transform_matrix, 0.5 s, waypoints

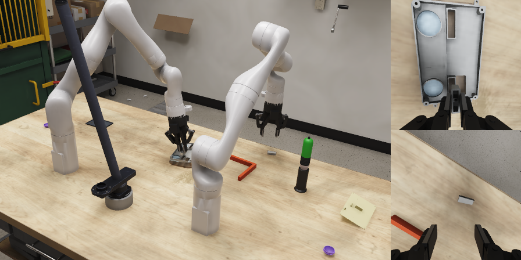R 615 -318 121, 0 1 -100, 51 -86 -1, 54. L 360 -36 76, 0 -21 -98, 22 -95 20, 12. Camera -912 -861 917, 77 46 -45, 52 -85 2
right matrix: 0.858 0.514 -0.002 0.615 0.514 -0.858 0.011 -0.318 0.004 -0.010 -1.000 0.121; gripper: 0.054
left matrix: 0.975 0.224 0.000 0.360 0.219 -0.953 -0.207 -0.036 -0.046 0.202 -0.978 0.076; gripper: 0.012

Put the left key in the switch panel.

right matrix: 0.969 0.246 0.005 0.636 0.246 -0.969 0.006 -0.333 0.006 -0.005 -1.000 0.070
left matrix: 0.975 0.223 0.001 0.361 0.219 -0.954 -0.207 -0.037 -0.046 0.202 -0.978 0.077; gripper: 0.006
